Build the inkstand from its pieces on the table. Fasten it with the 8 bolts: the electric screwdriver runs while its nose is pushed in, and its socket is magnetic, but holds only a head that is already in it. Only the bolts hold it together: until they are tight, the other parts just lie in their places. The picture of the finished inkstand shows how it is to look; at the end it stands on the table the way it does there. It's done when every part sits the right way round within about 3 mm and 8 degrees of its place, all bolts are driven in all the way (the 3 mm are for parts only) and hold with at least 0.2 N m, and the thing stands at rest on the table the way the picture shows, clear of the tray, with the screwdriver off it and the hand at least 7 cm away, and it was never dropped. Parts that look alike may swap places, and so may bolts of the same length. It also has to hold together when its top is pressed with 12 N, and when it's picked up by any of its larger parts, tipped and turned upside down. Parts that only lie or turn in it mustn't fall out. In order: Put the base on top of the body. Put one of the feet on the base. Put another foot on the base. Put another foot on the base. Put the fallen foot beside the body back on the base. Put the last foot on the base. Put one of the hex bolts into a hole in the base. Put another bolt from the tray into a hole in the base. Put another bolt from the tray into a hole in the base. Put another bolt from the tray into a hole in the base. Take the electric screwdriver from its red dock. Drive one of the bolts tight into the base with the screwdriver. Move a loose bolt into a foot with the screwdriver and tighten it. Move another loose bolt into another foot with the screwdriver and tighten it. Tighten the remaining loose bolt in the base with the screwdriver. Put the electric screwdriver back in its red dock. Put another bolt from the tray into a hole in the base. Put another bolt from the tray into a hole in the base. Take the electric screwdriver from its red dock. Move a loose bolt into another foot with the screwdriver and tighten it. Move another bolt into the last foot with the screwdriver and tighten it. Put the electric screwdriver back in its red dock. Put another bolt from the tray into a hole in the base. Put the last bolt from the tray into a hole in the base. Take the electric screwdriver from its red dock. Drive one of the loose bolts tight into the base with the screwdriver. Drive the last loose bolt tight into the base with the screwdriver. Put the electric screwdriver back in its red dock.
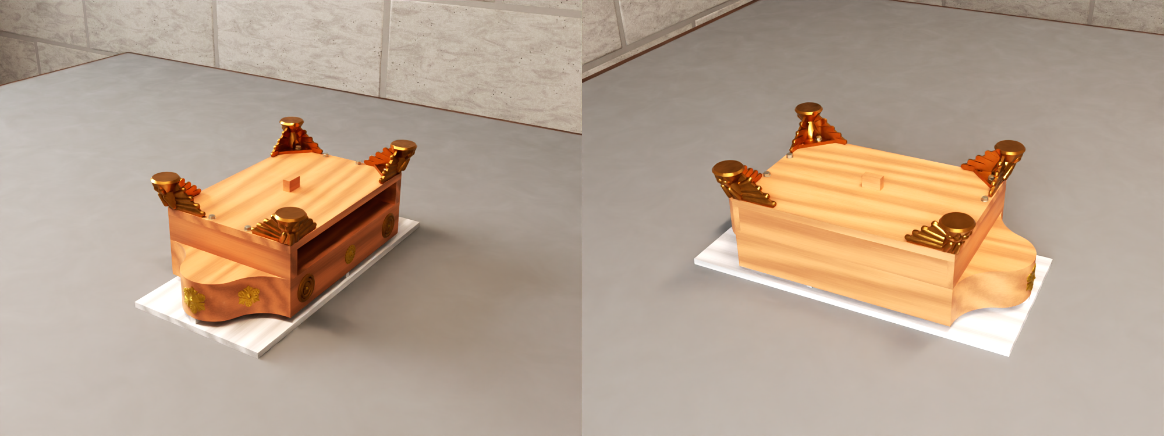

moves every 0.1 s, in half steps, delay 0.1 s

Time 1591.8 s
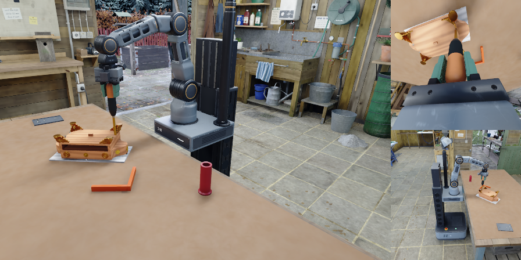C523 R415573510500600500599500489034e474503567

R500494500500492500500
R500492500500494500500
R500492500
R500488500
hold
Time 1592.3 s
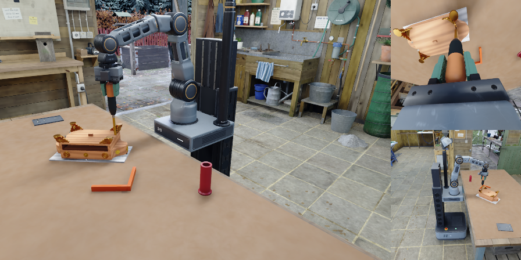C523 R415571510500600501600500494034e474503567

R499492502
hold
R500498500
hold
hold
hold
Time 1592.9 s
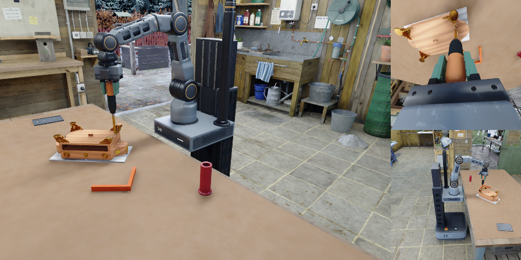C523 R415570510500600500600500494034e475503567

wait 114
R500494500
R500490500
R500484493
R500480484500498500500
R499478474500496500500
R501480471500496500500
